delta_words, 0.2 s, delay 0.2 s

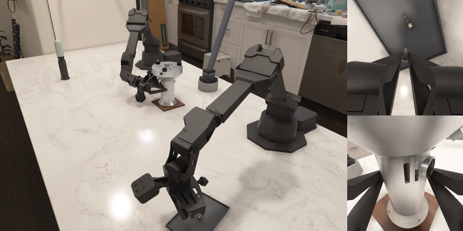R -29 481 1097, 94 13 -31, -31 1 -95, 61. L 22 531 449, 0 100 1, 37 0 -93, 8. Camera 565, 0 49 87, 100 0 0

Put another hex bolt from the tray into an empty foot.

R right 0 close 4 L right 14 up 47 away 16 tipnear 3 cw 10 tipleft 2 close 4
